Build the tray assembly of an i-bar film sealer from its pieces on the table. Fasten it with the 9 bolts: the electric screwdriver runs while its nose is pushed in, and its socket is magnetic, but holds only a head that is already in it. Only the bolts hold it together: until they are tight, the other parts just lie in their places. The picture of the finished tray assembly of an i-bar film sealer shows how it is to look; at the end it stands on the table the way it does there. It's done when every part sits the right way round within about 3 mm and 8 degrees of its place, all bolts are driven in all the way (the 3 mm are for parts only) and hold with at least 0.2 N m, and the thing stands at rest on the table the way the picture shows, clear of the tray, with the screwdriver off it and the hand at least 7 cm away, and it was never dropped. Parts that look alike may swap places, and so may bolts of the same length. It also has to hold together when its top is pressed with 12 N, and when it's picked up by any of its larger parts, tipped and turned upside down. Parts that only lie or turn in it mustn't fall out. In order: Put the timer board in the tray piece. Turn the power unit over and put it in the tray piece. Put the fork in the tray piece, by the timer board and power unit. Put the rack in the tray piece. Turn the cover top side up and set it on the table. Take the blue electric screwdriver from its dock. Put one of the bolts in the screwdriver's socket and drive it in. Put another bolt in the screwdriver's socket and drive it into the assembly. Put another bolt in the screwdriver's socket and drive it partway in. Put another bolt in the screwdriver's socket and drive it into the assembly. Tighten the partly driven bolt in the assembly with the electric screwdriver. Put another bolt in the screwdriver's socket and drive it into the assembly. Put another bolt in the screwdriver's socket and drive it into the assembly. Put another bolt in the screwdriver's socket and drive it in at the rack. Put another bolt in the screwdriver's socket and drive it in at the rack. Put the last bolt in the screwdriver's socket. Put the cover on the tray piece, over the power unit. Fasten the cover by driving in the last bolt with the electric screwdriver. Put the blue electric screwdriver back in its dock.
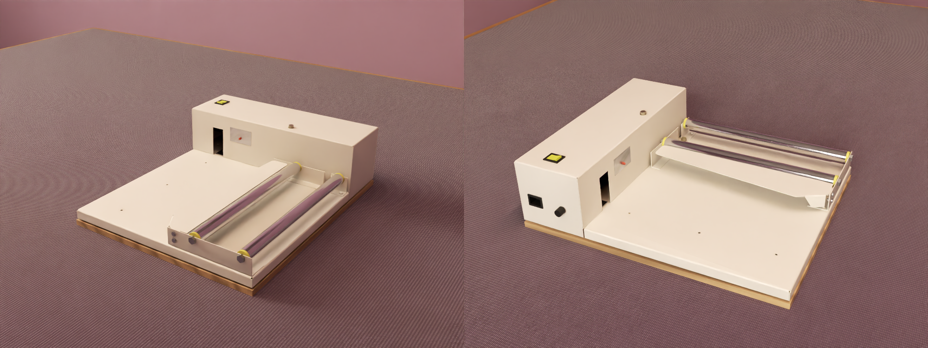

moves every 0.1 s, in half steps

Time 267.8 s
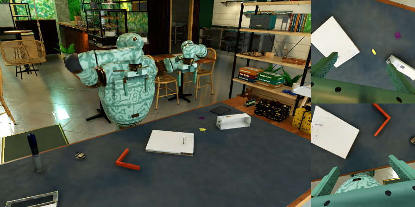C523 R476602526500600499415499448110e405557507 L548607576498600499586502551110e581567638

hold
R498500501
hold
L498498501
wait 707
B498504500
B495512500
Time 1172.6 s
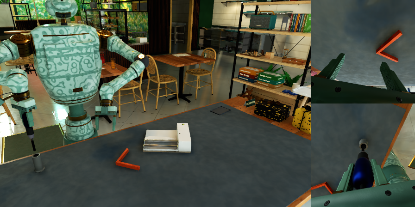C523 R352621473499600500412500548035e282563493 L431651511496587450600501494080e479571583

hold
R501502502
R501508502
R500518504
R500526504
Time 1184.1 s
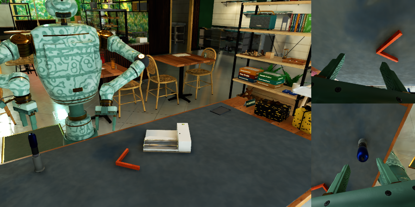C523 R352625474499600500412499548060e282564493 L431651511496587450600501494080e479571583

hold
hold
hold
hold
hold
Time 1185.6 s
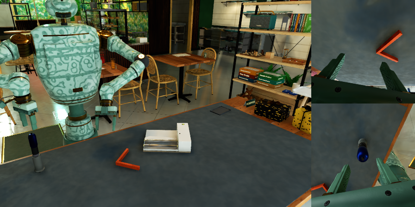C523 R352625474499600500412499548060e282564493 L431651511496587450600501494080e479571583

hold
hold
hold
hold
hold
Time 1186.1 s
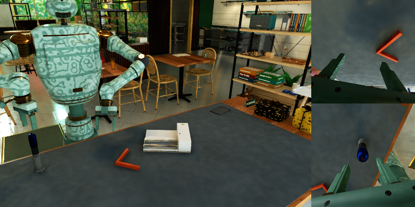C523 R352625474499600500412499548060e282564493 L431651511496587450600501494080e479571583

hold
hold
hold
hold
hold
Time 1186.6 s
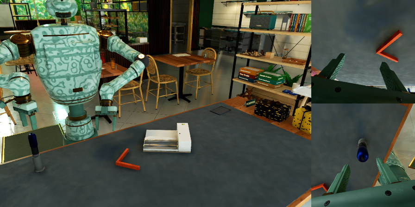C523 R352625474499600500412499548060e282564493 L431651511496587450600501494080e479571583

hold
hold
hold
hold
hold
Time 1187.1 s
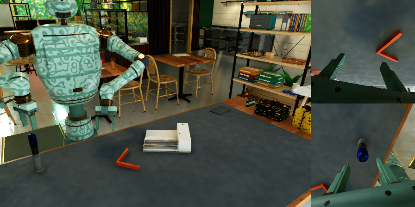C523 R352625474499600500412499548060e282564493 L431651511496587450600501494080e479571583

hold
hold
hold
hold
hold
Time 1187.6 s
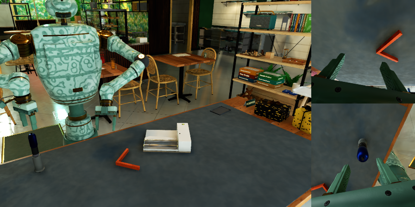C523 R352625474499600500412499548060e282564493 L431651511496587450600501494080e479571583

hold
hold
hold
hold
hold
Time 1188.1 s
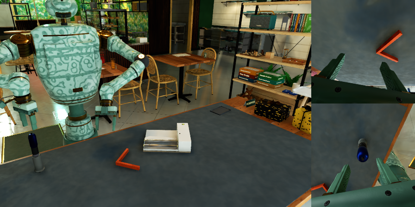C523 R352625474499600500412499548060e282564493 L431651511496587450600501494080e479571583

hold
hold
hold
hold
hold
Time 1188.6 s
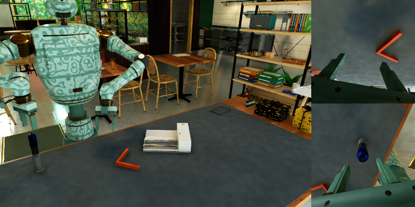C523 R352625474499600500412499548060e282564493 L431651511496587450600501494080e479571583

hold
hold
hold
hold
hold
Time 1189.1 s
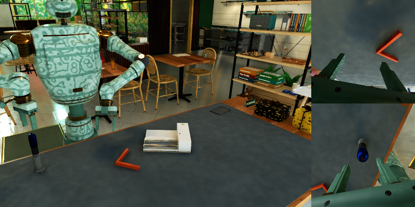C523 R352625474499600500412499548060e282564493 L431651511496587450600501494080e479571583

hold
hold
hold
hold
hold
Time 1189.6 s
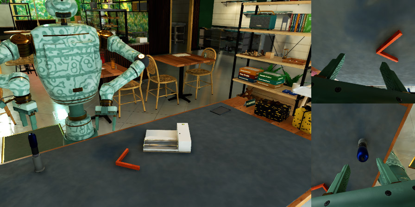C523 R352625474499600500412499548060e282564493 L431651511496587450600501494080e479571583

hold
hold
hold
hold
hold
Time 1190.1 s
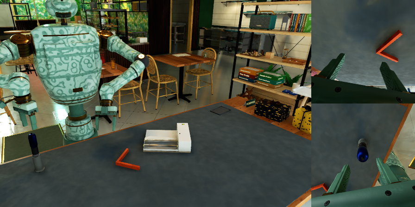C523 R352625474499600500412499548060e282564493 L431651511496587450600501494080e479571583

hold
hold
hold
hold
hold
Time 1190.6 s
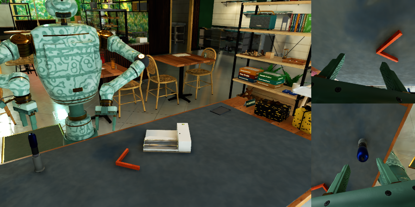C523 R352625474499600500412499548060e282564493 L431651511496587450600501494080e479571583

hold
hold
hold
hold
hold
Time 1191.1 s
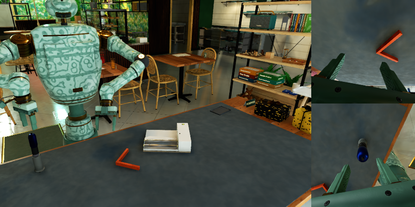C523 R352625474499600500412499548060e282564493 L431651511496587450600501494080e479571583

hold
hold
hold
hold
hold
